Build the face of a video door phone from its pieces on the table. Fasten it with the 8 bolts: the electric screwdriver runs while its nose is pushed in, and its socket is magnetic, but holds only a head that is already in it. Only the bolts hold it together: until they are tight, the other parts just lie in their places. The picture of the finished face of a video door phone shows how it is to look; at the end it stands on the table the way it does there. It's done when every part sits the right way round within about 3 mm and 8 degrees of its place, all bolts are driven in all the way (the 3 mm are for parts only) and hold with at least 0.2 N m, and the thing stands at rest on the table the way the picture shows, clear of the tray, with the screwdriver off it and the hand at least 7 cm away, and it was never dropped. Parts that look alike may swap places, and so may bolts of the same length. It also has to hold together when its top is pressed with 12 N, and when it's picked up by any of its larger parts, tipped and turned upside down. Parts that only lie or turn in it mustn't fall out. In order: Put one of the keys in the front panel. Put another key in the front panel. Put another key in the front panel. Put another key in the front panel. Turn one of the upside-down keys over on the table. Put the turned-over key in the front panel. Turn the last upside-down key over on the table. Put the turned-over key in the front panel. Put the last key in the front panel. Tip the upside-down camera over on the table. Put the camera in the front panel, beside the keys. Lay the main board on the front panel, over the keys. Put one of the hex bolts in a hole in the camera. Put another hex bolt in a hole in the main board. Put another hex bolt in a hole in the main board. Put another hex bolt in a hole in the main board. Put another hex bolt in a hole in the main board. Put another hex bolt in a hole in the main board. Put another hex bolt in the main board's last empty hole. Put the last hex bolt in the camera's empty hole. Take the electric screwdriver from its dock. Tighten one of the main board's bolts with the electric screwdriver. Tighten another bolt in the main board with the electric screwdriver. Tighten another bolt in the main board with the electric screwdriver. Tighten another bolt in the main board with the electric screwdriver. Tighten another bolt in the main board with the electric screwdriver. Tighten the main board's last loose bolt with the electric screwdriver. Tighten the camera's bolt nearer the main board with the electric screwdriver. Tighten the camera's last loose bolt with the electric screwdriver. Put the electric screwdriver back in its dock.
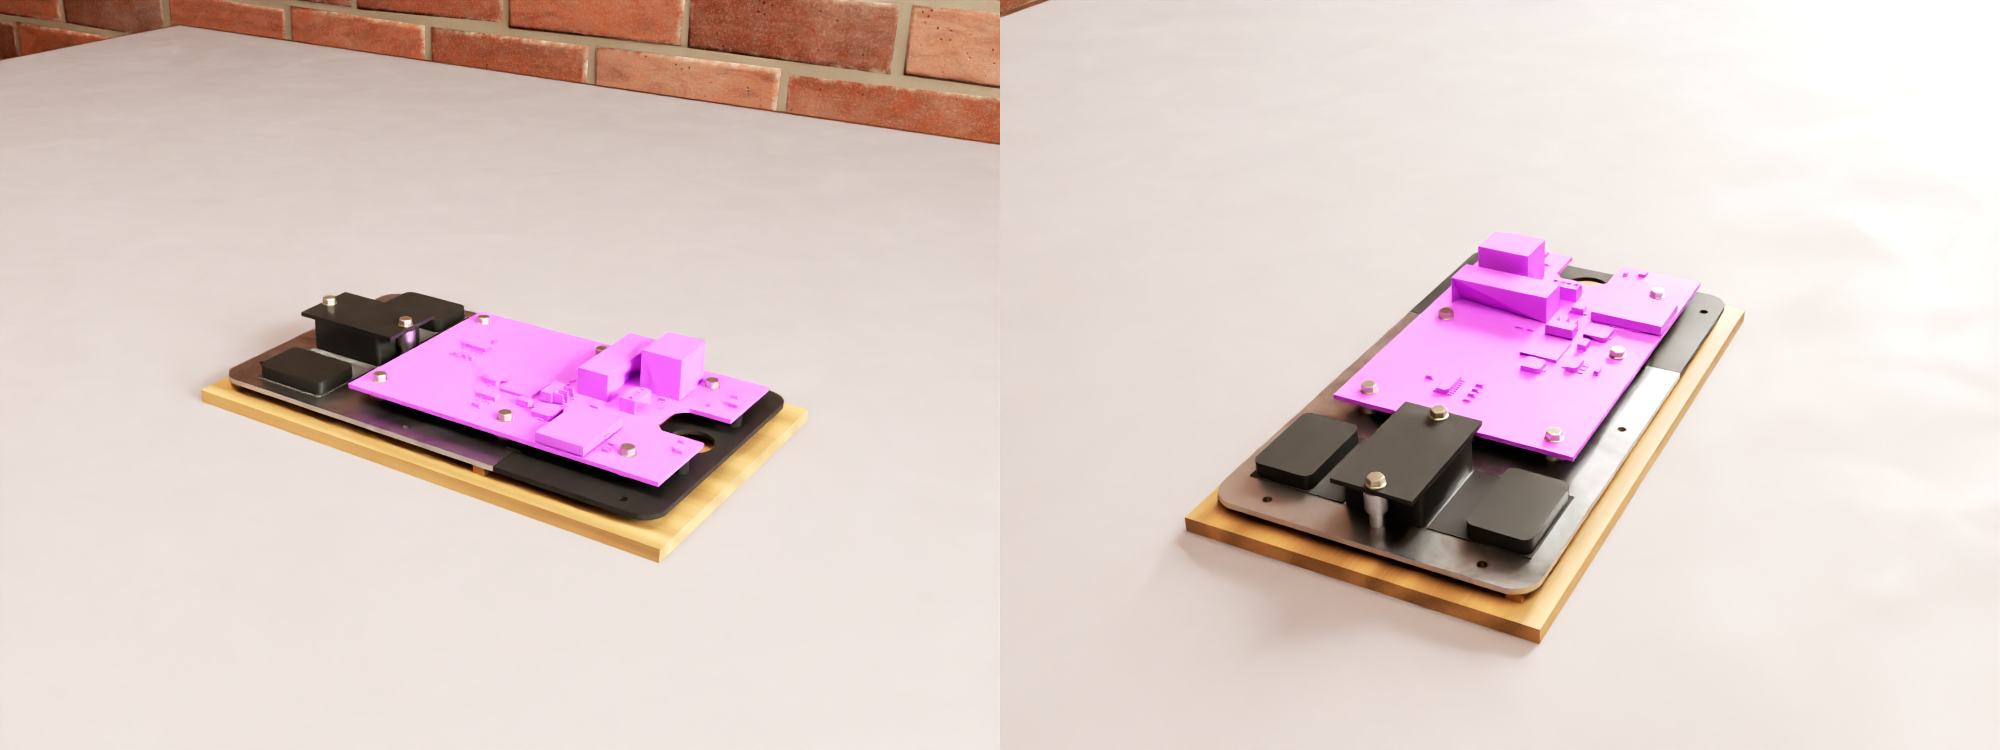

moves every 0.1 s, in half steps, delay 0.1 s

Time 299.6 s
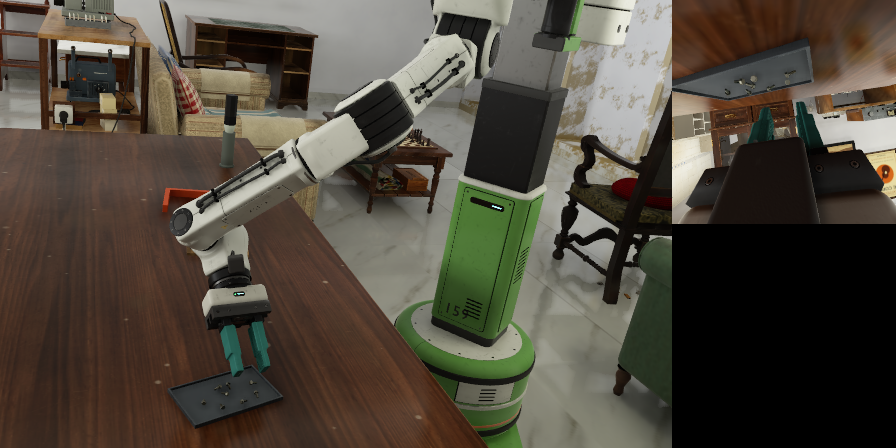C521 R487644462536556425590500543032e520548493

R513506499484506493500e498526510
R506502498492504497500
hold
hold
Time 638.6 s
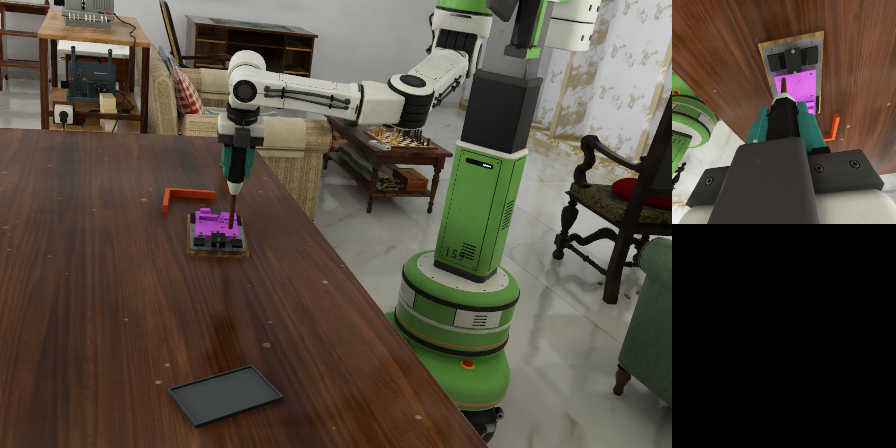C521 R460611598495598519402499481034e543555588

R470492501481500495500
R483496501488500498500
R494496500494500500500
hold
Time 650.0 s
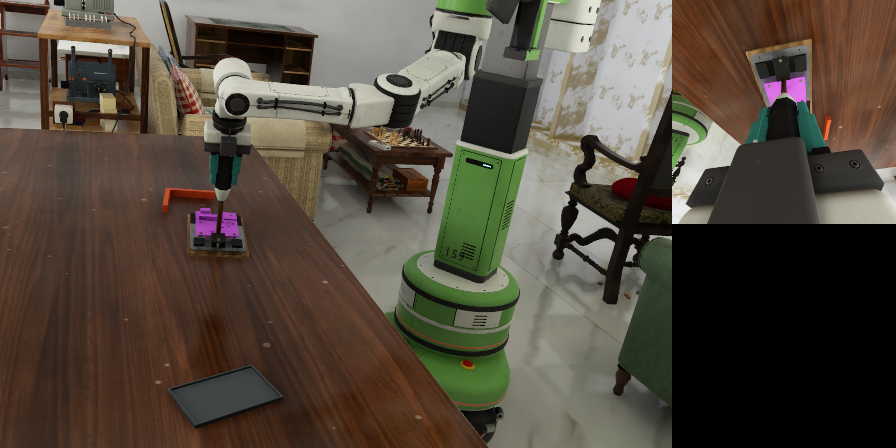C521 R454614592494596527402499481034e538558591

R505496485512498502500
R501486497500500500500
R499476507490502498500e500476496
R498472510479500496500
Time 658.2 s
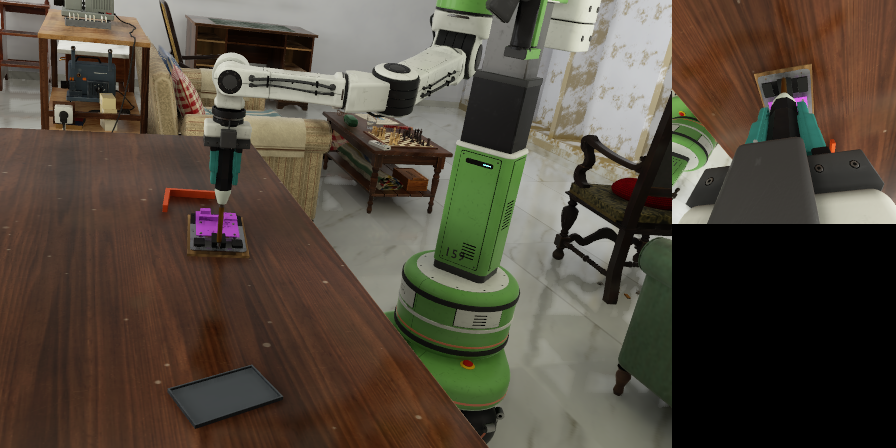C521 R454614589500600500402500480034e537552591

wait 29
R500506500
hold
R500504500
R501502497501500502500
R501500493505500502500
R502500484512500504500
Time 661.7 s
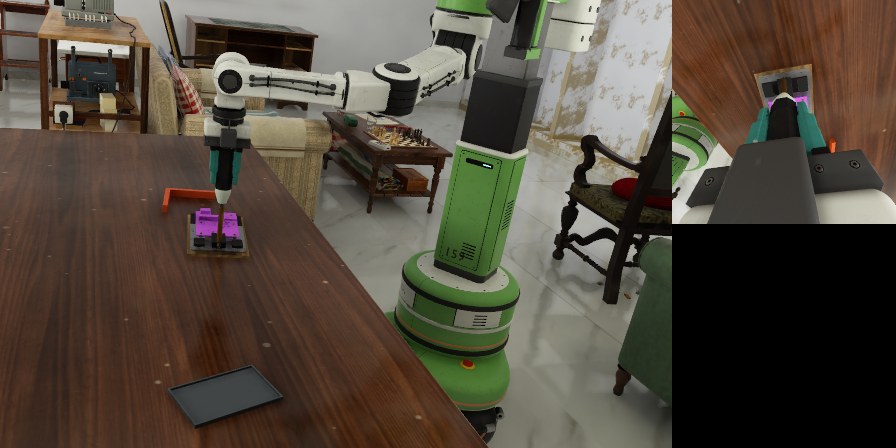C521 R454613589499600501402499480034e537552590

R505502476517500504500
R509504468524500505500e510510498
R508506462529500507500
R508508462531500507500
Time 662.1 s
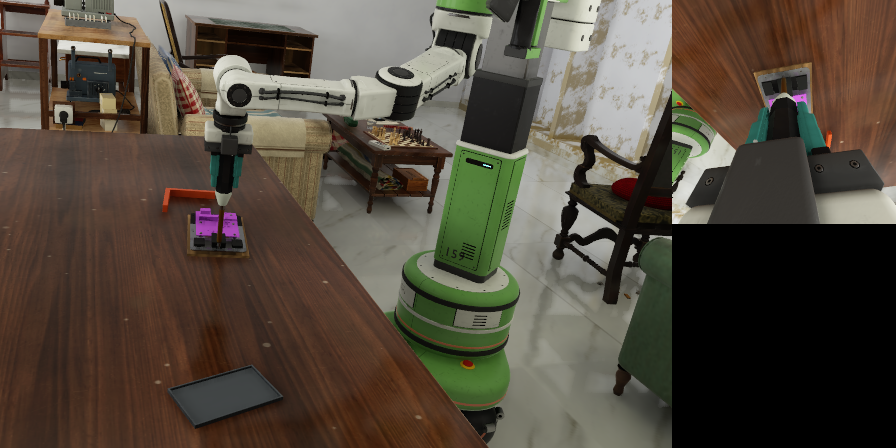C521 R456613584496599517402499480034e538554590

R506506467526500505500
R505502476519500503500
R504494488510500502500
R500484500498500501500
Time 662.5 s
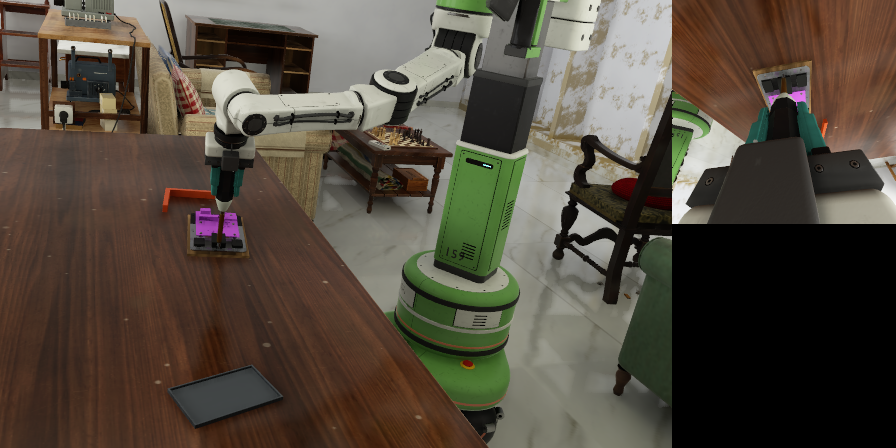C521 R457615578492594534402499480034e536556592

R498470512490500498500
R497456519485500495500
R498446520483500496500
R499430518486500497500
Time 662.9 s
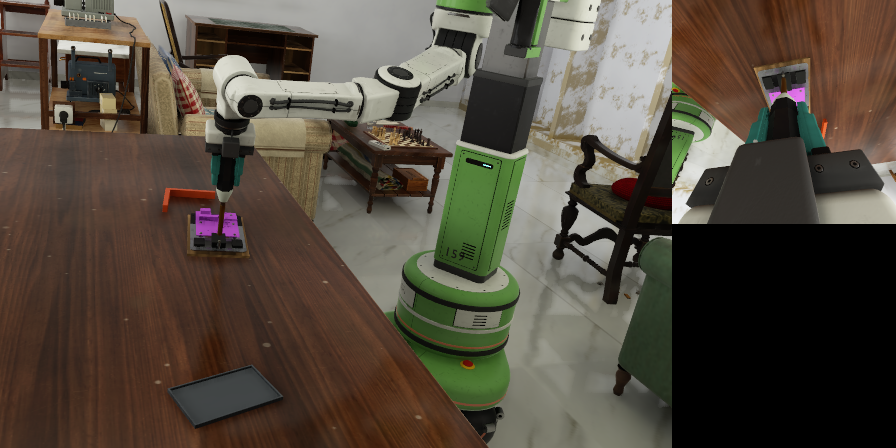C521 R456608580494596526402499480034e537554591

R499422513490500498500e502452490
R497420508
R499430503
R498446501
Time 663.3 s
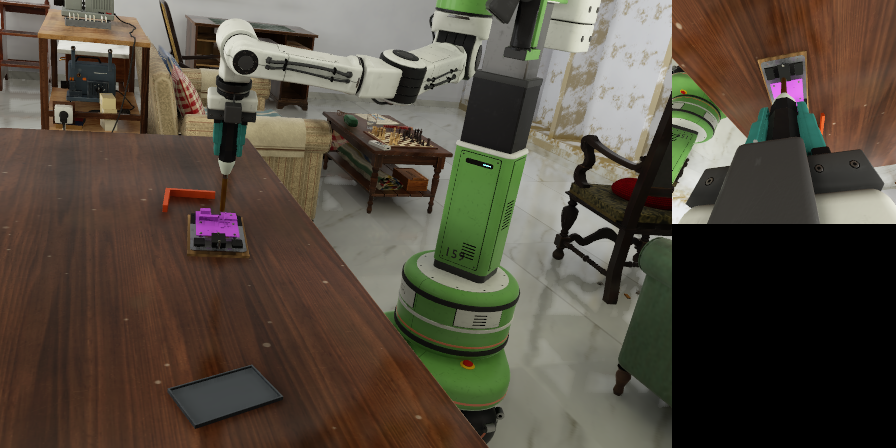C521 R456593582495598520402500480034e538545589

R500468500
R500484500
hold
hold
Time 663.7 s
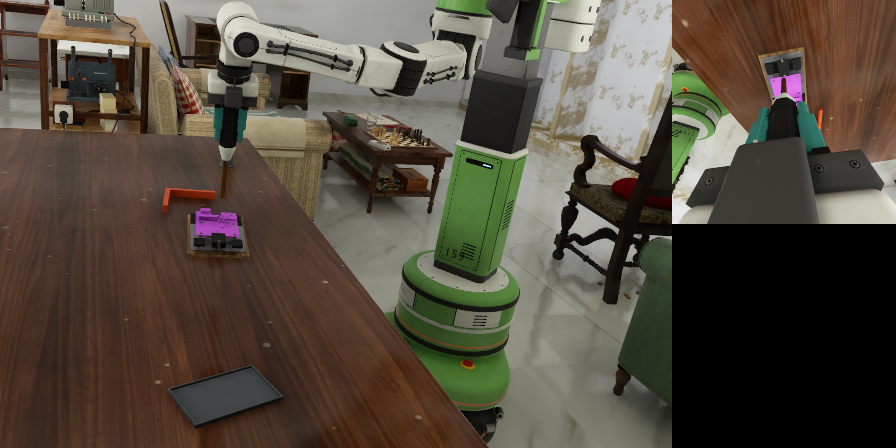C521 R456587582496598521402500480034e537541589

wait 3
B497496500
B492489500
R499496503498500501500 B487481500
B482474500
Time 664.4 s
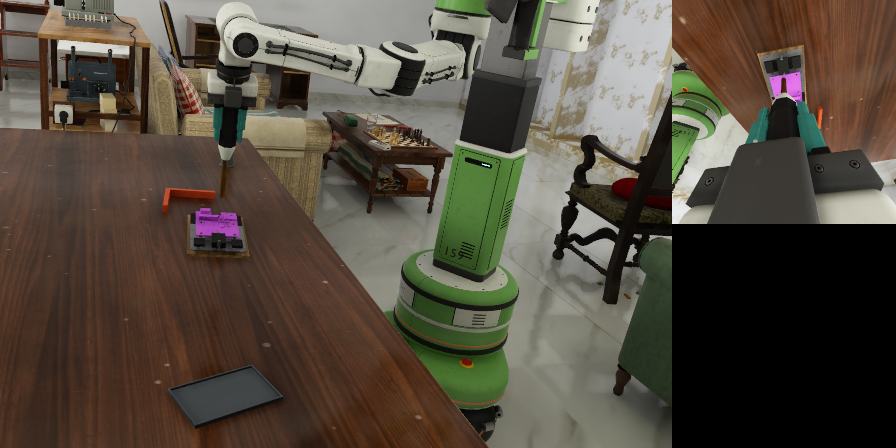C521 R455587585495598521402500480034e537541591

B477468500
B474464500
R501496502 B472460500
B470458500
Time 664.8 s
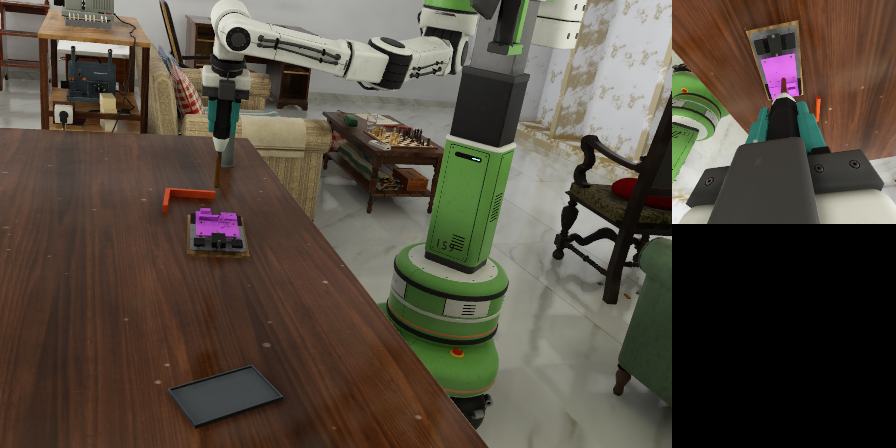C521 R449587601495598520402499480034e531541607

B470457500
B471458500
B472462500
B475466500
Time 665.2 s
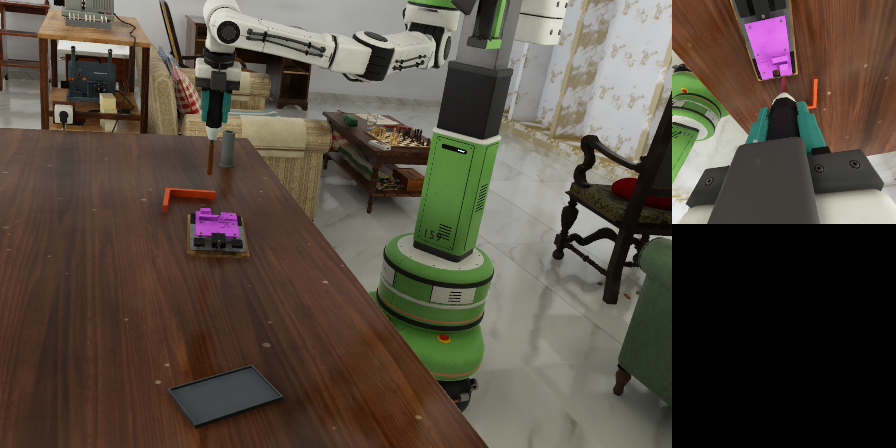C521 R442587622495598520402499480034e524541628

B480471500
B485478500
B490486500
B495494500
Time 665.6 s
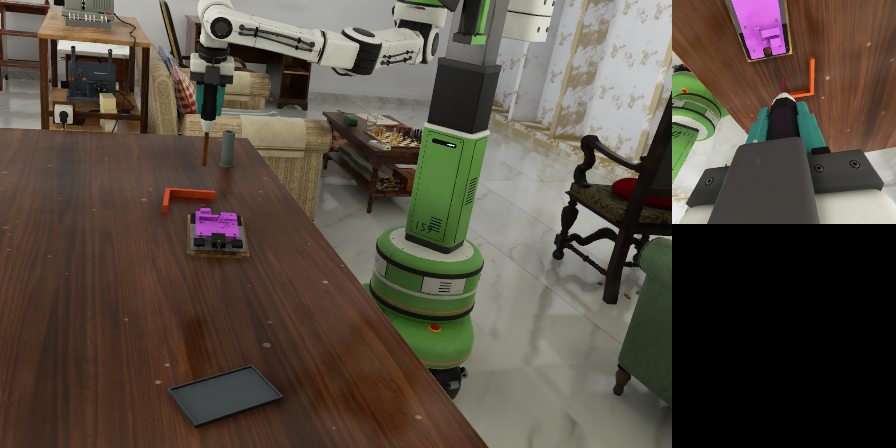C521 R436587637495598520402499480034e518541643

hold
hold
hold
hold
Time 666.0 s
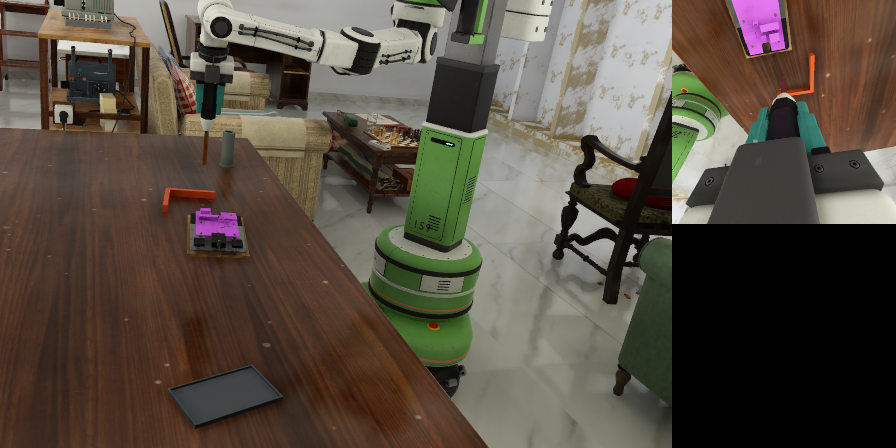C521 R436587638495598520402499480034e518541645

hold
hold
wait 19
R500496504
R502496514
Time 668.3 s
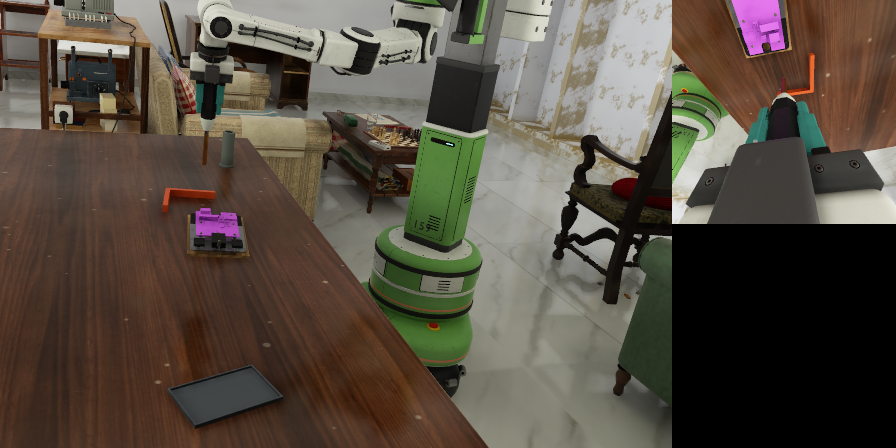C521 R436587638495598520402499480034e518541645

R501496530
R501496549497500499500
R499496570495500498500
R500496589
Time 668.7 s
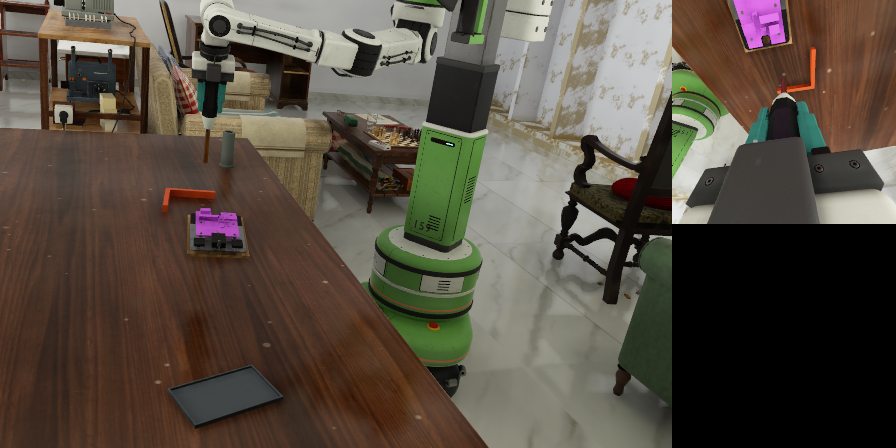C521 R436587644495598519402499480034e519542644

R501494597497500499500e496504502
R501494601496500500500
R502496603495500498500
R500496604
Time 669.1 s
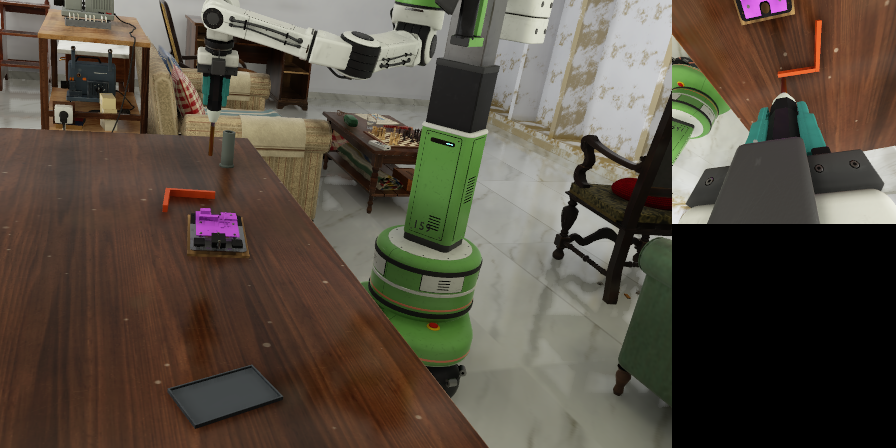C521 R436587664496599515402499480034e518544645

R501498601497500499500e471496519
R498496600496500500500
R498496600496500500500
R501500601495500498500
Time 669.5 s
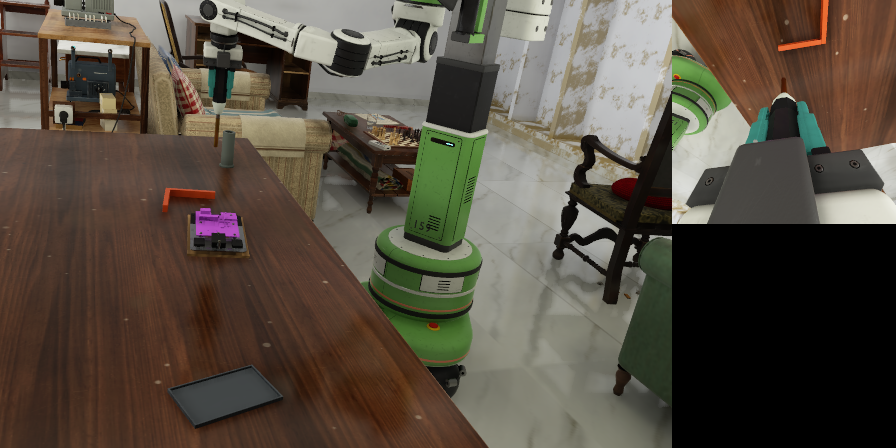C521 R436587686497599512402499480034e512543648

R501494601495500498500e454490534
R499494602496502500500
R498496600496500500500
R501496601496500500500e448490547
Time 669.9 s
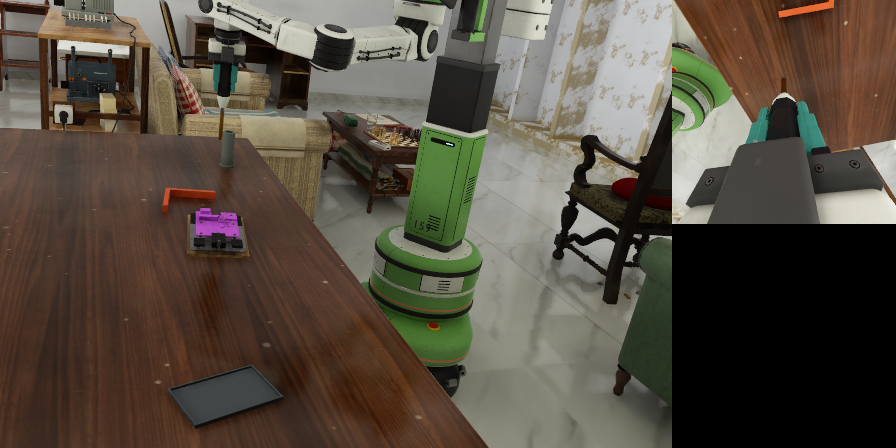C521 R435587708498600508402500480034e502542656

R501494601496500500500
R501494601496500500500
R498498600495500498500
R500502600e448490569
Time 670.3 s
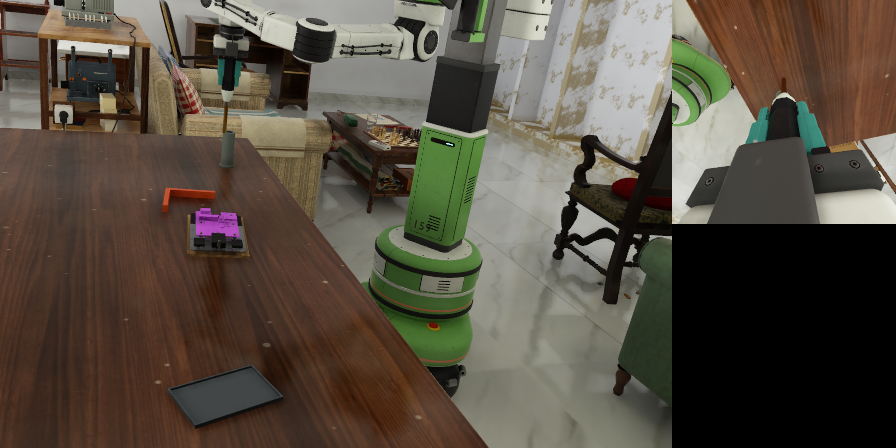C521 R435586729499600504402499480034e491541667

R500504595496500500500
R502502584
R502502566498500501500
R501502545
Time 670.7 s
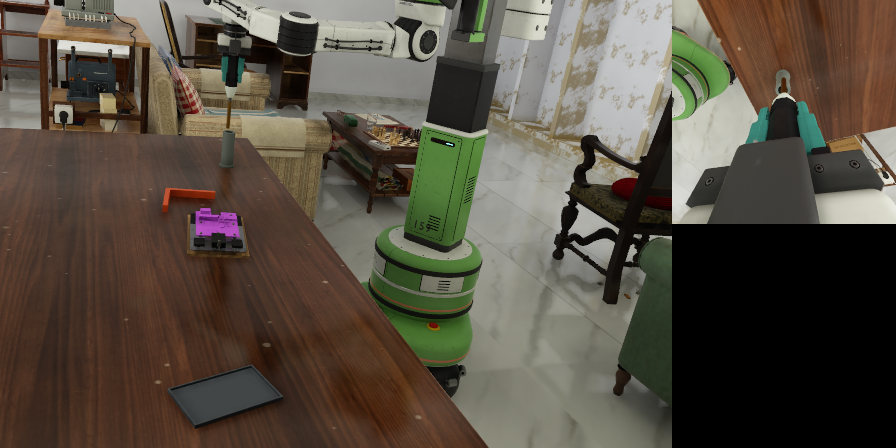C521 R435587747499600501402500480034e481539681

R501502528
R501500513499500498500
hold
hold
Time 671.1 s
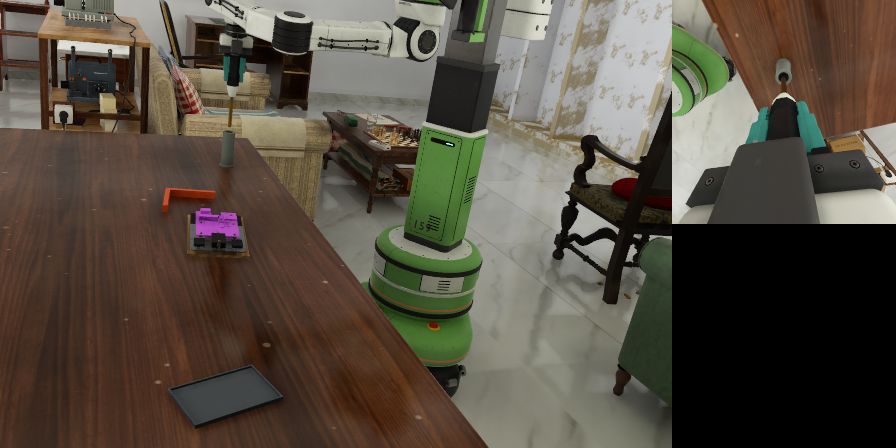C521 R435589756499600501402500480034e478540686

hold
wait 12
R500500500
R498506501
R498516501
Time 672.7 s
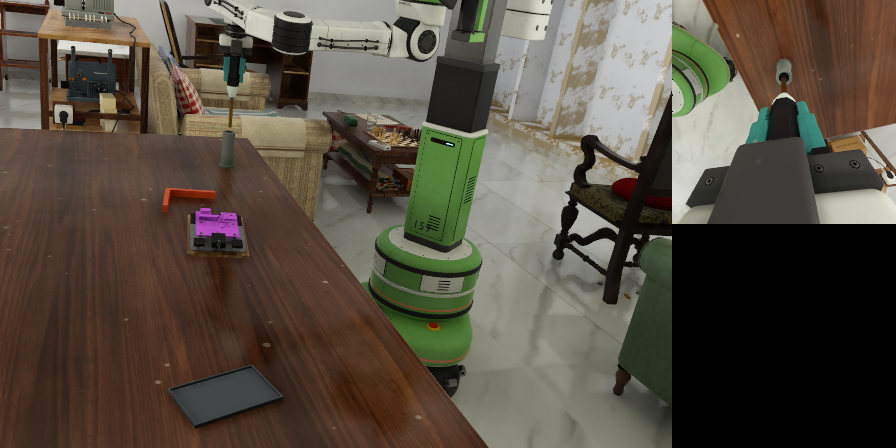C521 R435589756500600500402500480034e478540686

R500528500
R500542500
R501554502
R501564502
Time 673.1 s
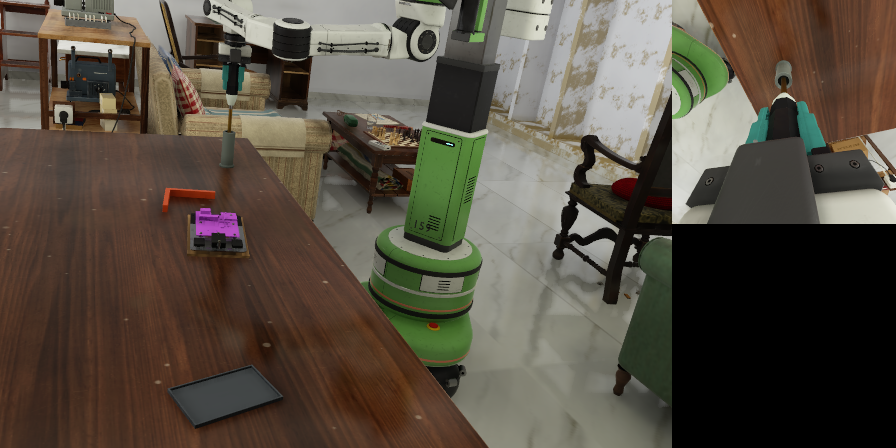C521 R434597756500600500402500480034e478544686

R500566500e504532500
R500560500
R502548499
R502534499
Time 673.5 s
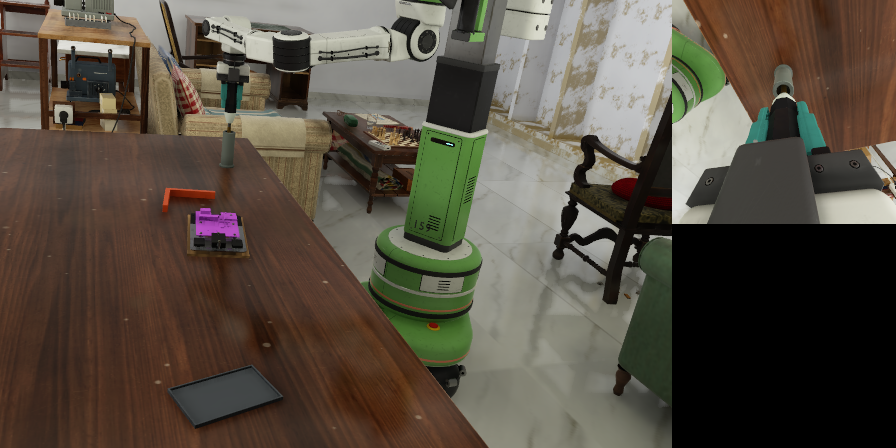C521 R435611756500600500402500480034e479551687

R500520500
R500508500
hold
hold
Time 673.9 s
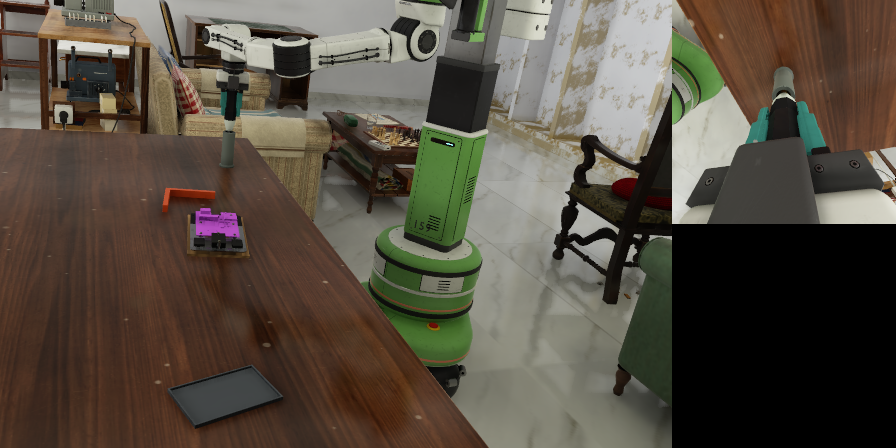C521 R435615756500600500402500480034e480555687

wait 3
R500498500
R500500500
R500504500
R501506502
R501506502
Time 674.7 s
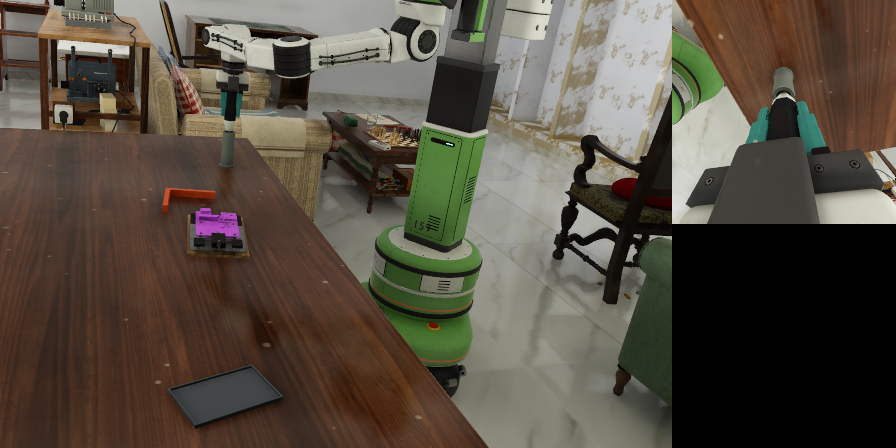C521 R435616756500600500402500480034e480555687

R500506500
R500506500
R500508500
R501506502
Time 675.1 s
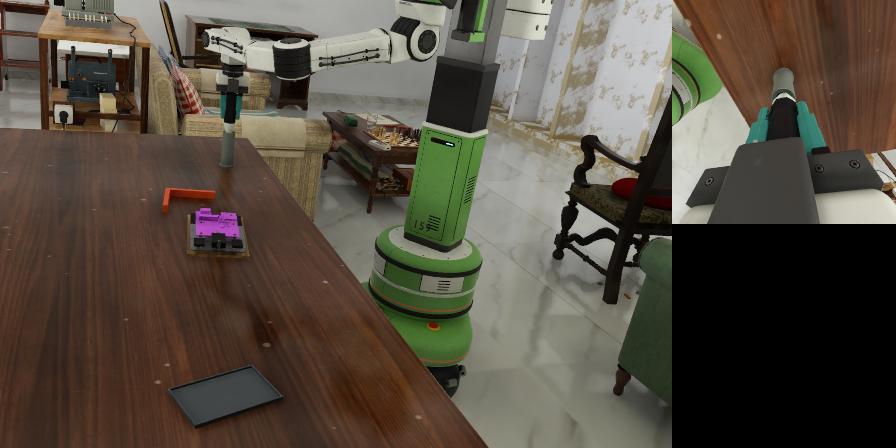C521 R434618756500600500402500480034e480556687

R500506500e498496501
R500504500
R499504498
hold
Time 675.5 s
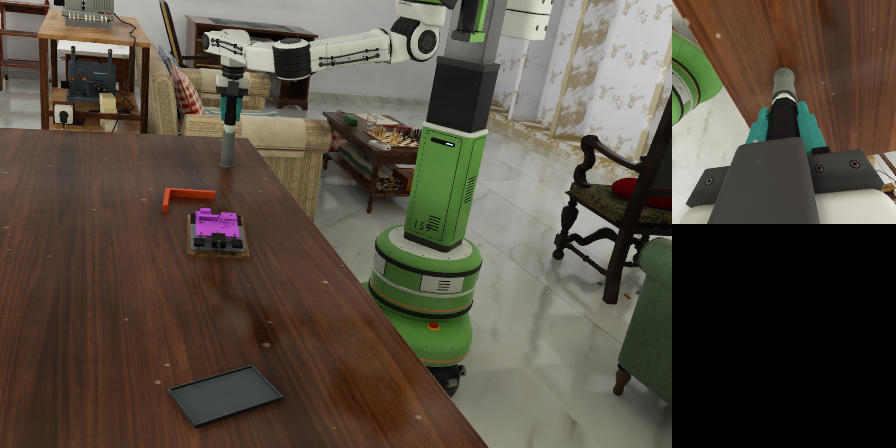C521 R435619756501600501402501480034e480556687

R500498500
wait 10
R500500500500500500526
hold
hold
hold
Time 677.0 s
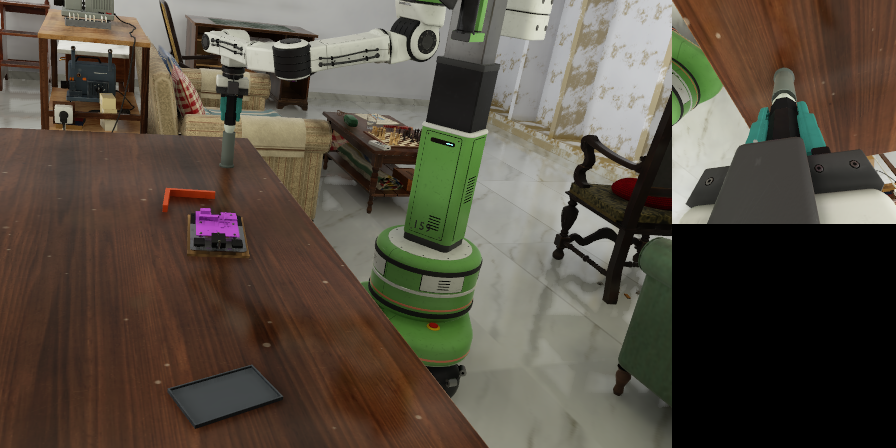C521 R435619756501600500402501480034e480556687

hold
hold
hold
hold
R500494500
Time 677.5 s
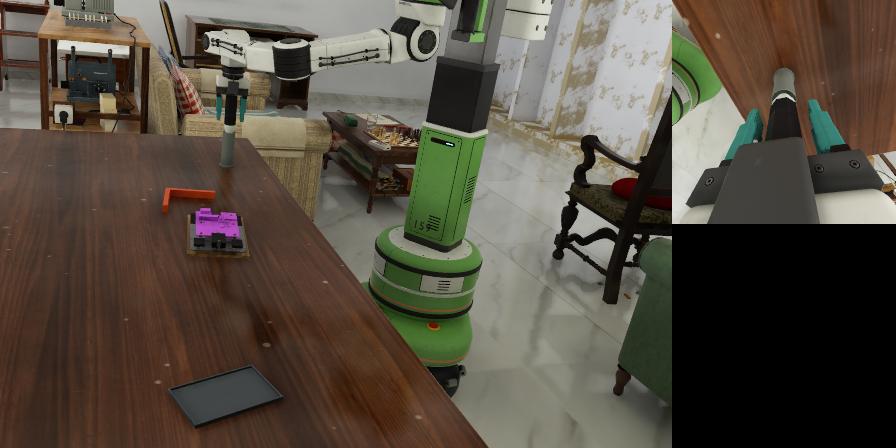C521 R435619756500600500402501480060e480556687

R500486500
R500474500
R500462500
R500446500
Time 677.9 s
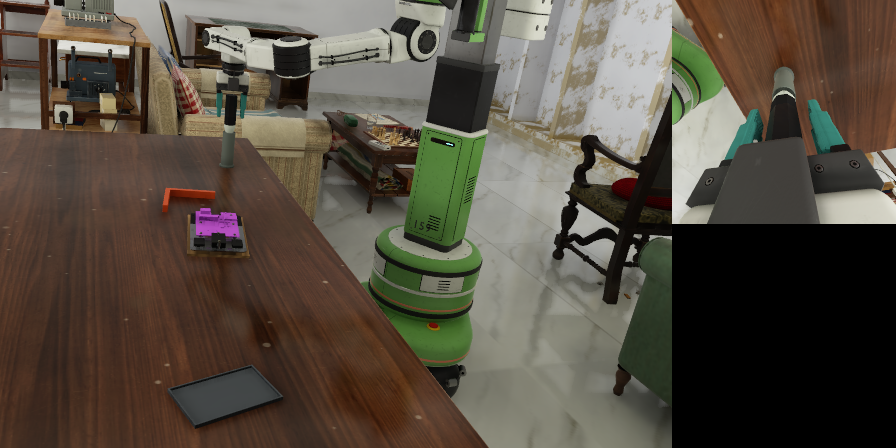C521 R435615756500600500402501480060e480555687

R500432500
R501424502e493454499
R501420502
R500424500
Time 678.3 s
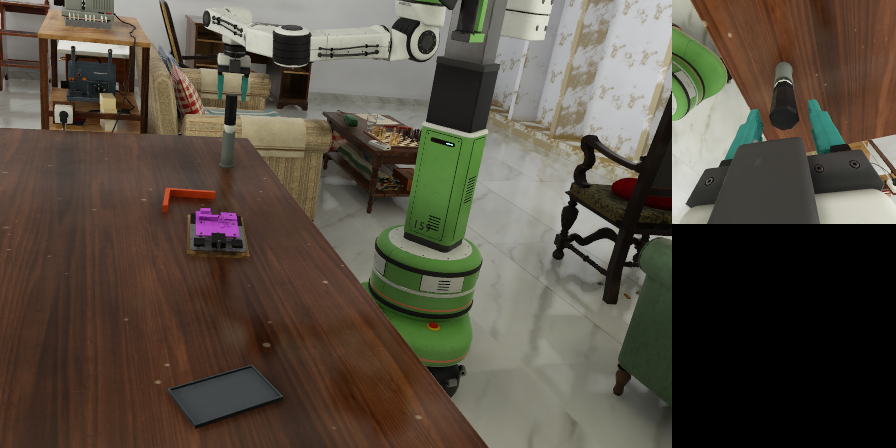C521 R435601756500600500402500480060e479548686

R499434498
R499450498
R500466500
R501480502
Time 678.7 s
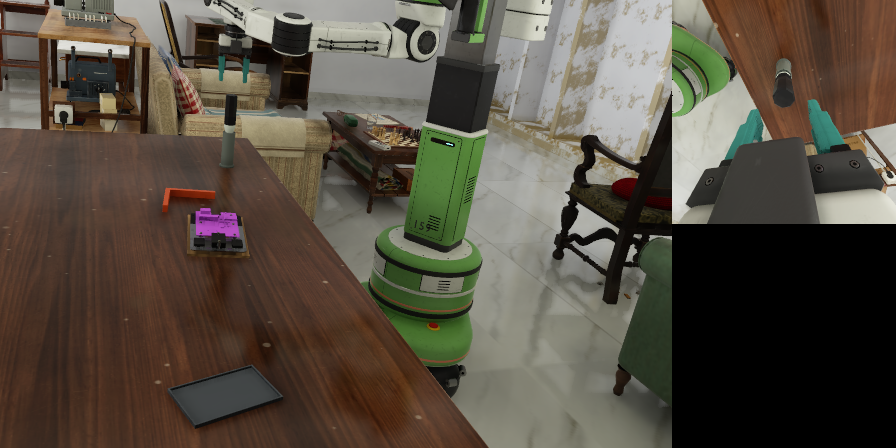C521 R435588756500600501402500480060e478541687

hold
hold
hold
hold
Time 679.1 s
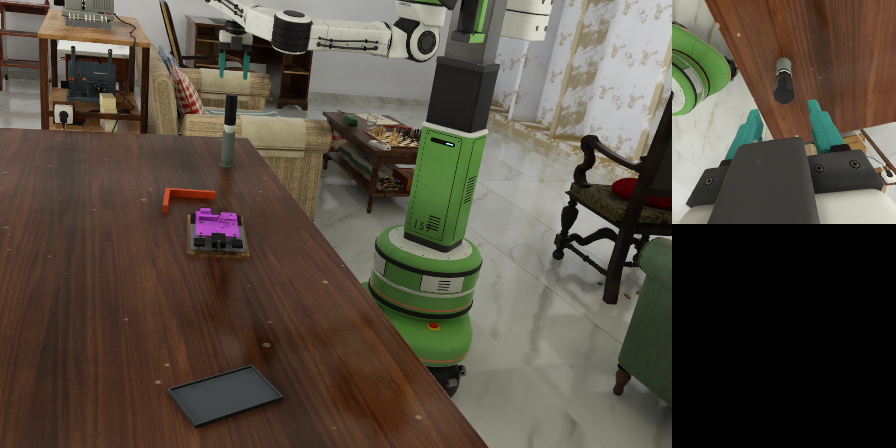C521 R435586756500600500402501480060e478540687

hold
hold
hold
R500498500
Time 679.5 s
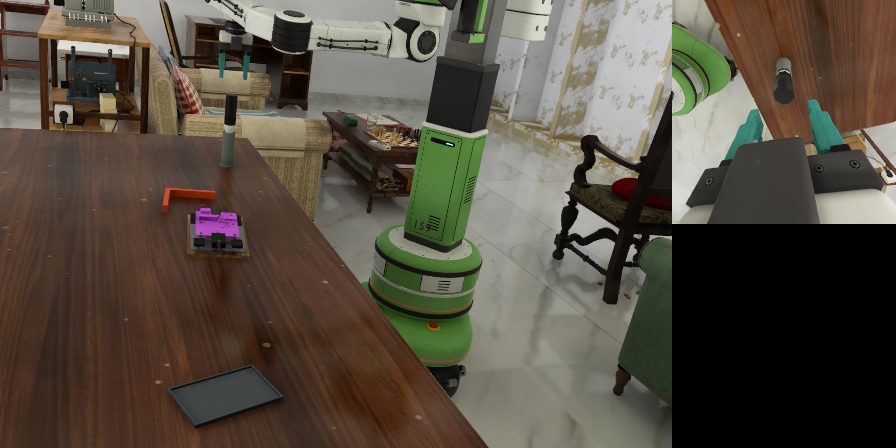C521 R435586756500600500402501480060e478540687

hold
hold
hold
hold
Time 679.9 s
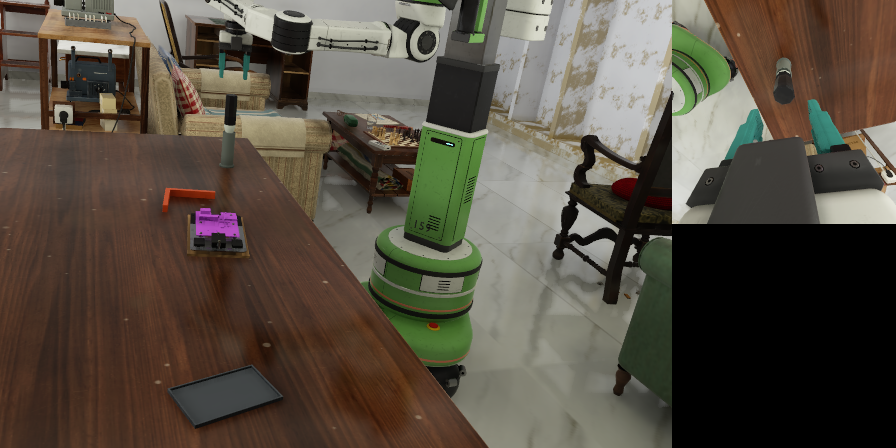C521 R435586756500600500402501480060e478540687

done
